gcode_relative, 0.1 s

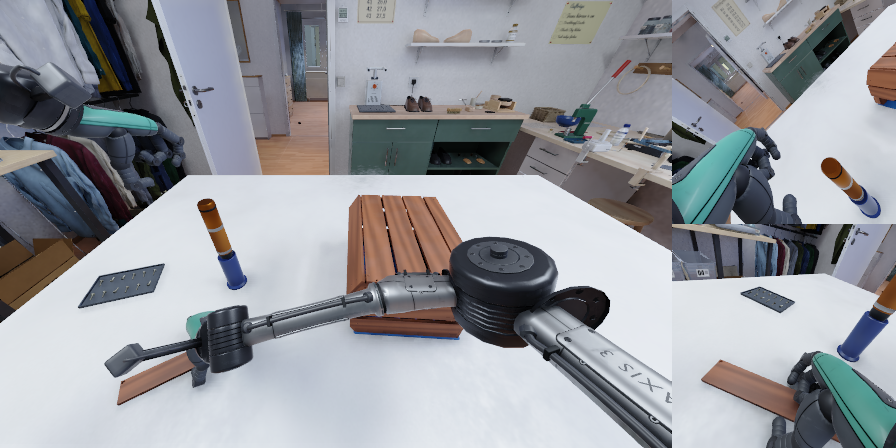R 387 268 758, -20 35 -91, 87 50 0, 28, tips 16 17 107, 16 77 108, 6 44 74, -10 40 66, -21 39 59. L 570 304 1047, 17 -5 -98, -95 26 -18, 30, tips 16 -15 107, 16 -78 108, 7 -43 74, -10 -40 66, -21 -39 60. Base. Head 0 23. Camera 197 0 1217, 81 0 -59, 0 -100 0

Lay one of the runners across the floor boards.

T1 G91 G1 X0.0 Y0.0 Z-0.5 A0.0 B0.0 C0.0 S27.8
T2 G91 G1 X0.0 Y0.0 Z0.0 A0.0 B0.0 C0.0 S30.8
